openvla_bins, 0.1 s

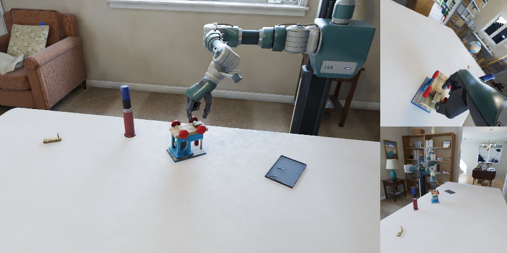R 28 -36 1075, -4 85 53, -90 19 -38, 22, tips 15 21 124, 15 73 125, 6 43 72, -10 40 65, -22 40 58. Base. Camera 662, 1 -86 -51

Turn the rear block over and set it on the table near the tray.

128 126 126 128 128 128 60 128 128 128 128 128 128 128 128 129 128 128 128 128 128 128 128 128 128
